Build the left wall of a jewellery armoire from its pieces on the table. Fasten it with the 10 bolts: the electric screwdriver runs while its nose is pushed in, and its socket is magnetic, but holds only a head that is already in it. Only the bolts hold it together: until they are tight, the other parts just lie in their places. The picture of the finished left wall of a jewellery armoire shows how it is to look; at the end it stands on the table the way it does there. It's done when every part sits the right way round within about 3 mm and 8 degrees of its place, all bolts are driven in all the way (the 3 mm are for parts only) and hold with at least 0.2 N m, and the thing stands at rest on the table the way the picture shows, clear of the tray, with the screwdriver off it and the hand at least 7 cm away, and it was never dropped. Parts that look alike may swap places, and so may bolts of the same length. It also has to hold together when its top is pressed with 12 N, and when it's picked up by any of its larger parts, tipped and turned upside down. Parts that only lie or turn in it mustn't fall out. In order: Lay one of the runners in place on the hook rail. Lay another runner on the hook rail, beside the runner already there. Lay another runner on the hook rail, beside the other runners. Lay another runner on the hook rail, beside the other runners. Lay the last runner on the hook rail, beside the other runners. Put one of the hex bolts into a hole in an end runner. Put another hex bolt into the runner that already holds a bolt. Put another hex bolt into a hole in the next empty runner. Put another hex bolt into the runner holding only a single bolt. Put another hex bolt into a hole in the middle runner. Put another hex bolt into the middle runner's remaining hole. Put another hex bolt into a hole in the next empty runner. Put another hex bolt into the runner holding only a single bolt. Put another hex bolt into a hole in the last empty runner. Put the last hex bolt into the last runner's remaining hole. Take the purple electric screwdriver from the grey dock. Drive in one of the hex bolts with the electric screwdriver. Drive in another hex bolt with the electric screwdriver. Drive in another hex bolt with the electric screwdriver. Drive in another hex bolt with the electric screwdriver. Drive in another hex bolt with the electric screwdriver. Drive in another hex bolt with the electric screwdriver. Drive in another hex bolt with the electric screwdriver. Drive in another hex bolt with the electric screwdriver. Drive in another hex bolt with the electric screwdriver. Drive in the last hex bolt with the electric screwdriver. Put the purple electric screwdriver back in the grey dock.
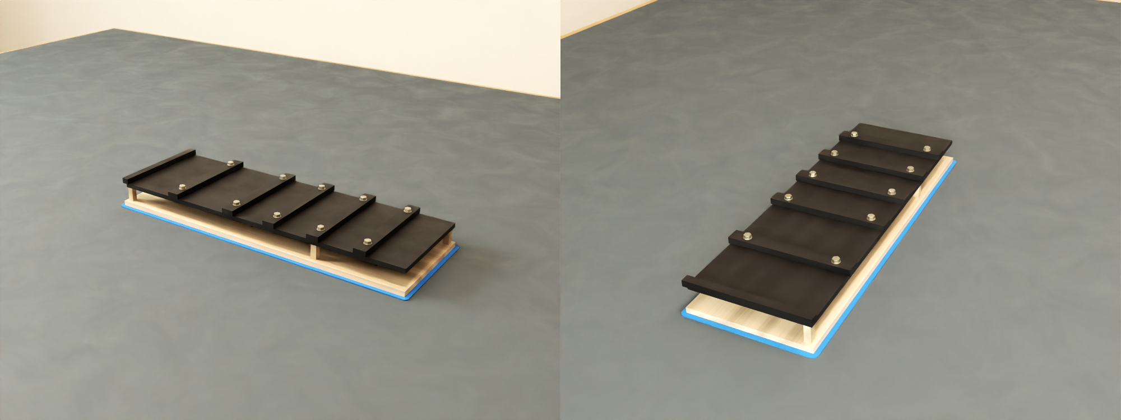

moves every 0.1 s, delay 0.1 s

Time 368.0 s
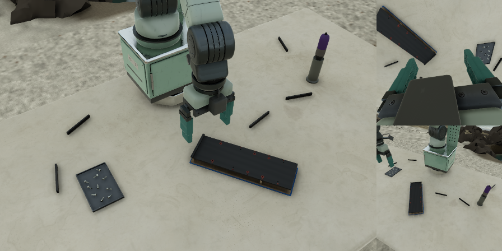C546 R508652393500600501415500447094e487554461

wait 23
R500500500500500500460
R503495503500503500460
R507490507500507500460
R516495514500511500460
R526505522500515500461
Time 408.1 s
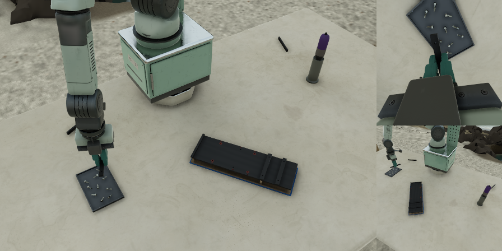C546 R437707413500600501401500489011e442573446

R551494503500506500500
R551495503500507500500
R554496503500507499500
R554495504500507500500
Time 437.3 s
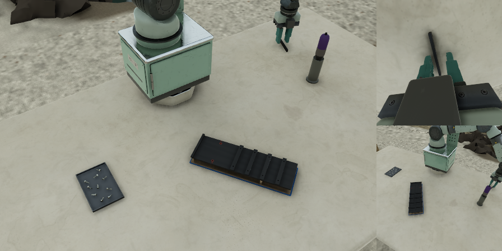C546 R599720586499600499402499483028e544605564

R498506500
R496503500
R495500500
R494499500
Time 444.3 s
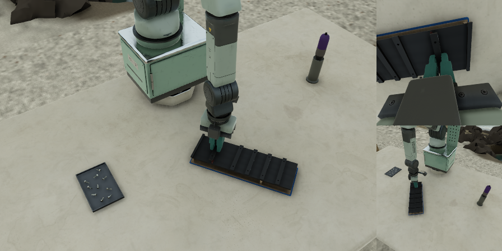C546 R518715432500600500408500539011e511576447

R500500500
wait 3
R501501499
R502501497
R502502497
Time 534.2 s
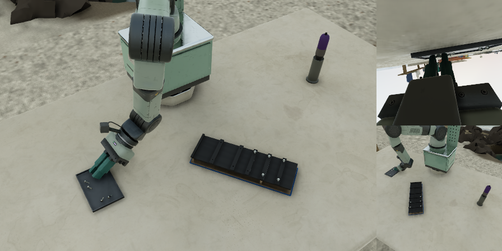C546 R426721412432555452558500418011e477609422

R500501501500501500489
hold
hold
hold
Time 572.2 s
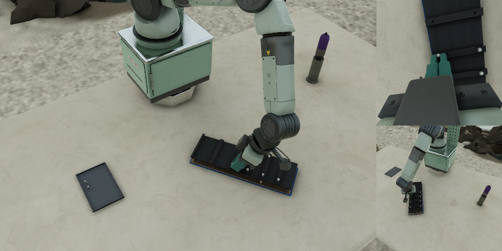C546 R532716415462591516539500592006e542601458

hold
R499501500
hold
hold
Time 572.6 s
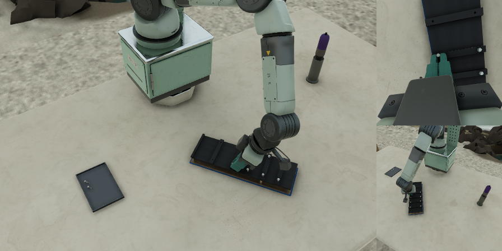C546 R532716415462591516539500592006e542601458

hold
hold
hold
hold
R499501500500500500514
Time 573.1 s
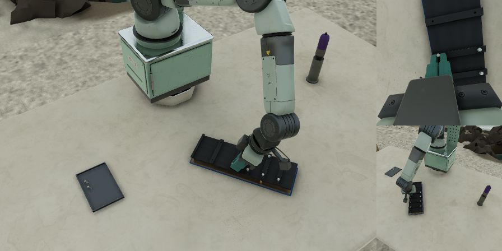C546 R532716415462591516539500592006e542601458

R499501500500500500508
hold
hold
hold
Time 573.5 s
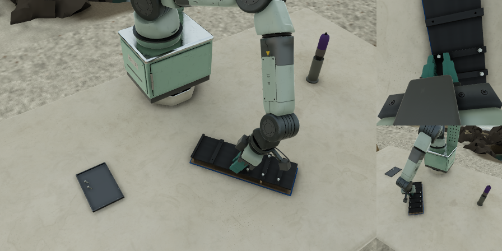C546 R532716415462591516539500592014e542601458

R500499500
R500496500
R498490500
R494484500500500499516
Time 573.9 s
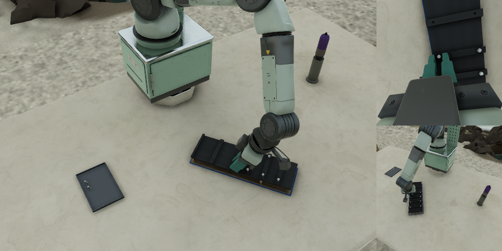C546 R532715415462591516539500592014e542601458

R484479498499500497500
R472476496497500493500e476463495
R461478495496499489500
R454482494494499486500
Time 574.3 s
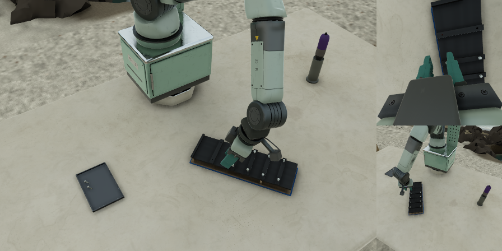C546 R523706414469594513539500592030e536590458

R451488495494499485500
R450491496494499485500
R447493496493500484500
R448493495493500484500
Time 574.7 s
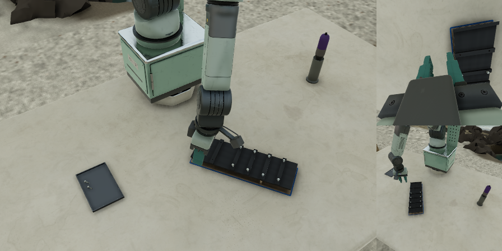C546 R500701412494600503538500593030e506571449

R449494496494499484500e413484486
R450496498494499485500
R450499498494499485500e412498497
R452501496494499484500e415505502
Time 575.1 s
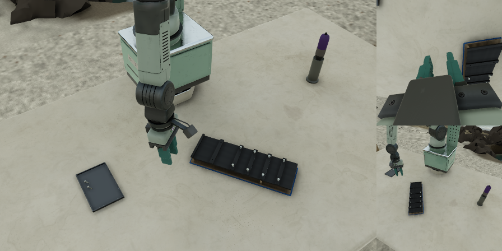C546 R481700411513599495537500593030e478566445

R451503495494499484500
R448504495494499484500
R446505497494499484500
R448507498494499484500
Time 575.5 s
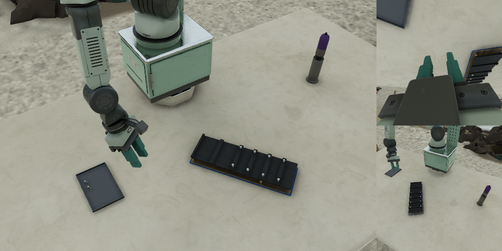C546 R460701409536592487535499594030e443570448

R449508497494500484500
R449509497494500484500
R449512497494499484500
R452515496494499484500
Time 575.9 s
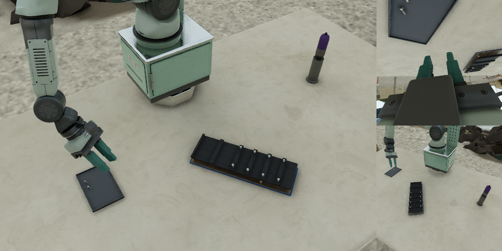C546 R436705407559578479534499594030e412587457

R459519497494499484500
R469520499494500484500
R481519501495500486500
R491516500496500489500
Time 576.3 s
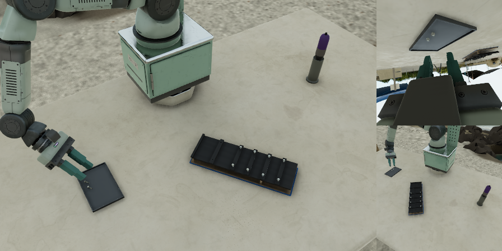C546 R423712407574563474533499594030e401604460

R497510500497500493500
hold
hold
R500500499
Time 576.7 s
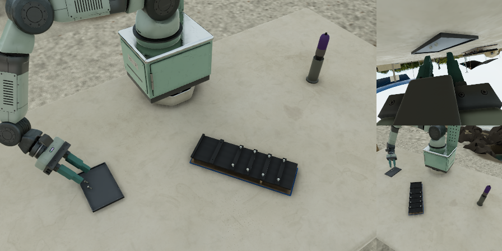C546 R421715407579555473533500594030e397614462

hold
R500501500500500500480
R501503500
R501506499
R501507499
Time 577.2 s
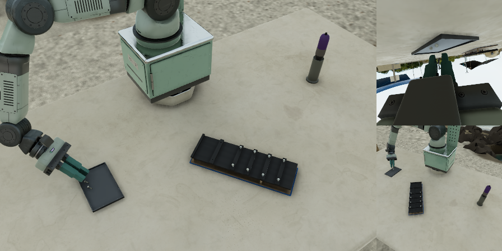C546 R422716407579555473533500594010e397615462

R501506501
R501506501
R500506500
R500505500
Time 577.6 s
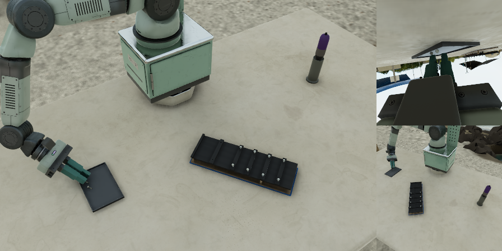C546 R422719407579555472533500594010e397617461

R500503500
R500503500
R499503500
R500503500
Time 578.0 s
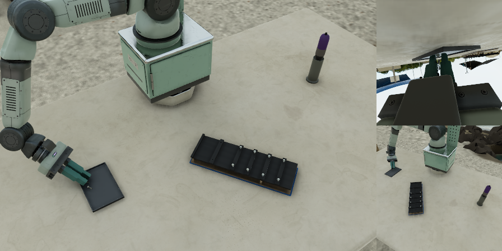C546 R422721407579555473533500594010e397619461

R500502500
R501503500500501500490
hold
hold
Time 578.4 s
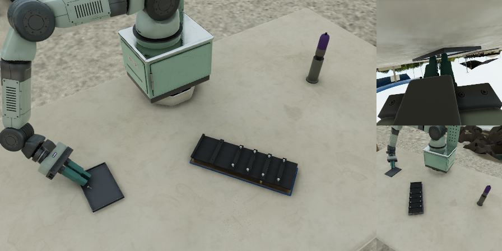C546 R422721407579555472534500594006e396619461

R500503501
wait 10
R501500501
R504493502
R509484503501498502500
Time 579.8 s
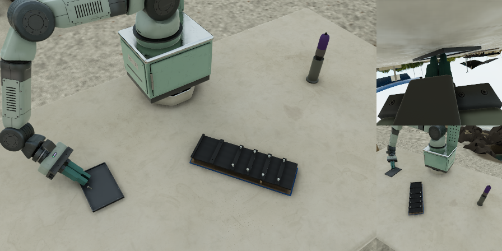C546 R422721407579555472534500594006e396619461

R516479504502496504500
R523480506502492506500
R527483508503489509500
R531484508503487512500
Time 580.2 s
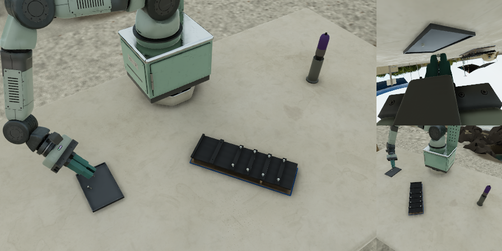C546 R428714409577560477529500596007e400608460

R530486509502486512500
R530488509502486512500
R532491510502486513500
R532493510501486513500
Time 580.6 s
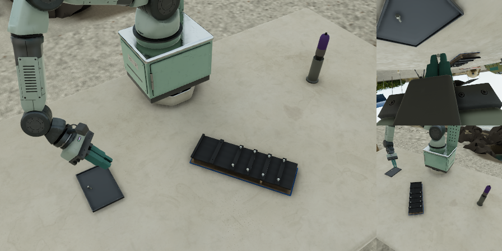C546 R441707412568573494509500600006e412593453

R533493510500486512500
R533493510499486512500
R532493511499487512500
R531494511498487513500
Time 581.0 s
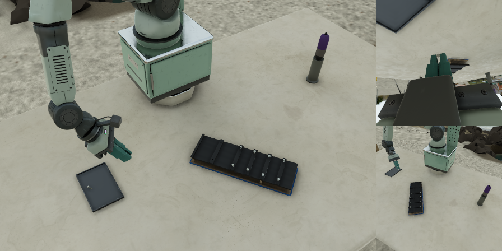C546 R456704417552585507487500599006e432579447

R531495511497486513500
R532496511497486512500
R532497511497487511500
R532498510496487512500
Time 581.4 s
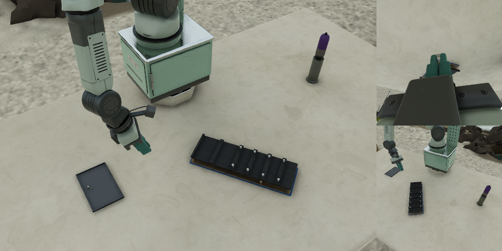C546 R470702422533594512467500595006e450571445

R532498511495486512500
R532498512495486511500
R533499512494486511500
R532499511493487511500
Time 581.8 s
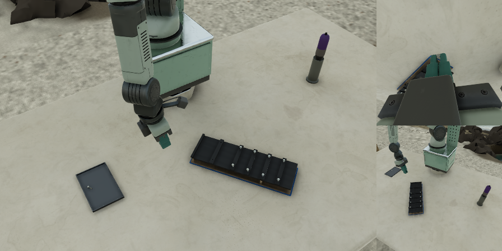C546 R483702427515598510449499586006e472566446

R532499511493487510500
R530499510492487510500
R531501511492486510500
R532503512491486509500
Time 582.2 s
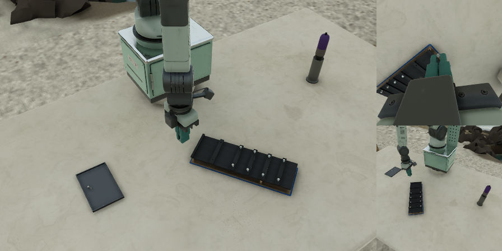C546 R495701431501600501436500576006e491564450

R531505512491487508500
R531506513490486508500
R531506511490486508500
R531506511490486508500
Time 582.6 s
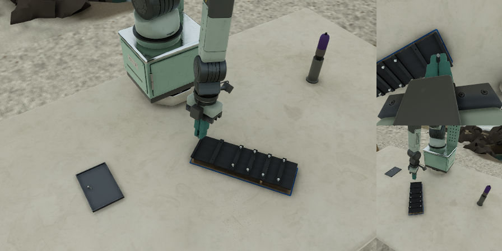C546 R508703436490599487422500562006e517566462

R530507510489487507500
R528509510489487506500
R518510507491490504500
R510509504494493503500
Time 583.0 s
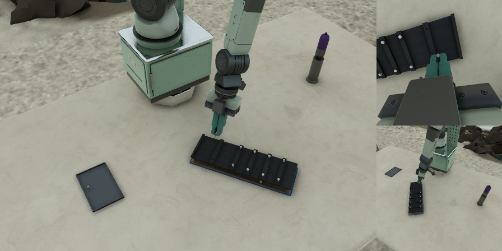C546 R520706440484594470411499546006e539574481

R503505502497496501500
R501501501
hold
hold
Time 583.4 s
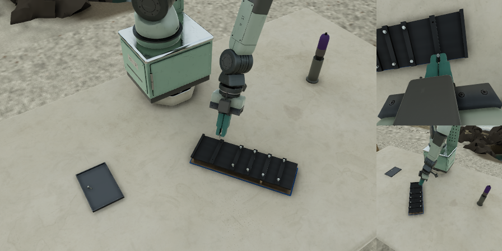C546 R522709441484591463408500539006e545578487

hold
hold
R501503501
R503506502
R503508502
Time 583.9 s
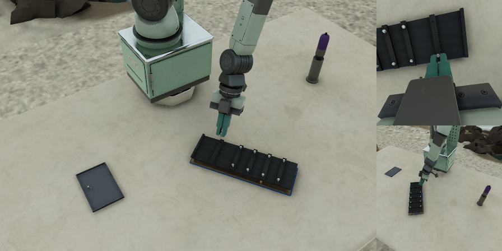C546 R523709441484592463408500539006e545578487

R502509502
R502508501
R501508501
R500506500
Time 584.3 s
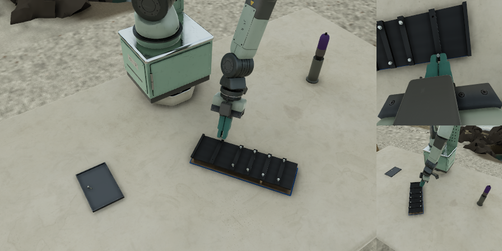C546 R524713442484592463408500539006e547582486

R500504500
R500503501
R500503501
R500503500
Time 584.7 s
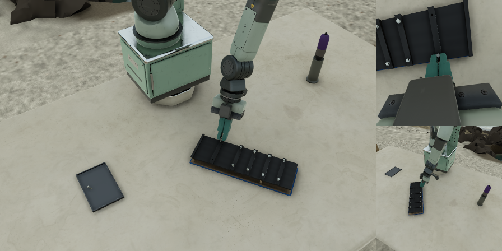C546 R524715442484592463408500539006e548583485

R500502500
R500502501
hold
R500501500
